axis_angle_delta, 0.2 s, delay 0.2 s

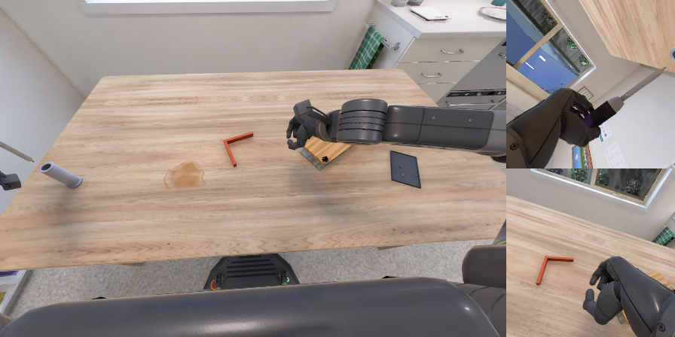R 436 -128 173, 5 37 -93, 100 -8 2, 1, tips 17 35 106, 18 59 107, 7 43 74, -10 40 66, -21 39 60. L 431 623 312, 26 96 -6, -96 26 8, 23, tips 16 -27 125, 21 -66 125, 4 -65 125, -13 -65 122, -27 -62 109. Base. Head -3 53. Camera 106 -3 557, 53 -4 -85, -6 -100 1

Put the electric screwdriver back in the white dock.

right position: 0.0 0.0 0.0; rotation: 0.51 0.69 -0.51 0.2; thumb: 0.0 0.0 0.0; index: 0.0 0.0 0.0; middle: 0.0 0.0 0.0; ring: 0.0 0.0 0.0; little: 0.0 0.0 0.0
left position: 0.0 0.1 -1.4; rotation: 0.09 -0.99 0.10 0.5; gripper: 0.8; thumb: -0.1 -2.9 -1.0; index: 0.0 1.5 -0.5; middle: 0.0 0.7 -0.2; ring: 0.0 0.3 -0.1; little: -0.1 0.1 -0.1
base: 0.0 0.0 0.0
